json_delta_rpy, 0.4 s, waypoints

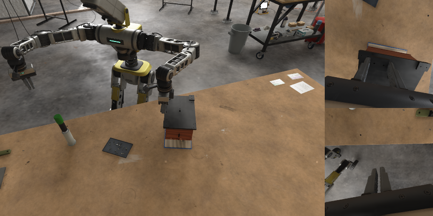R 548 -304 272, 0 -1 -100, 77 -64 1, 7. L 444 441 261, 0 0 -100, -97 -25 0, 42. Base. Camera 1110 668 960, -67 -24 -71, -34 94 0

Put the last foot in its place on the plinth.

{"right": {"grip": 0.08}, "left": {"position": {"x": -0.5, "y": 135.0, "z": -14.3}, "rotation": {"roll": 0.3, "pitch": 0.2, "yaw": 1.3}, "grip": 0.29}}
